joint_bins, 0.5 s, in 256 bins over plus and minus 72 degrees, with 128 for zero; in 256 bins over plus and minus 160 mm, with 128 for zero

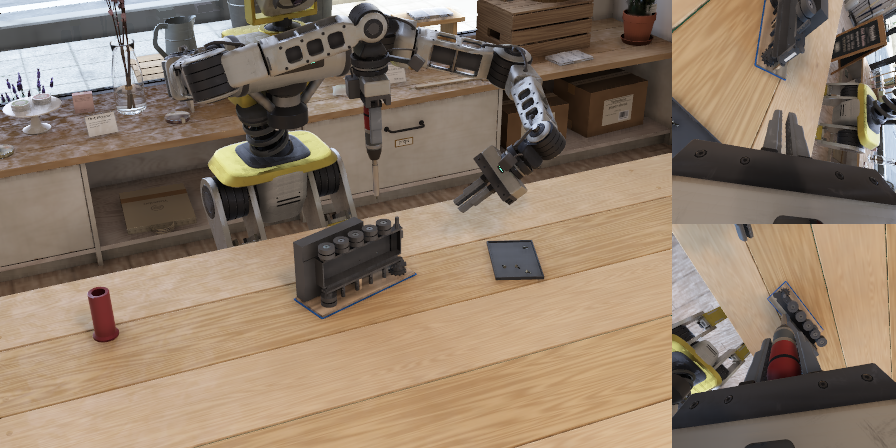R joints 107 12 -82 86 -73 101 4, 409 13 1071, -1 3 -100, 96 -28 -1, 31. L joints 68 57 -80 82 -49 83 -56, 415 213 872, -32 -71 -63, -85 -7 52, 7. Torso joints 368. Base. Camera 1830 -756 1752, -79 38 -47, 45 89 -4

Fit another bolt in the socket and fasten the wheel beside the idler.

124 154 124 132 122 131 105 49 150 102 104 102 100 137 194 20 130 128 128 128
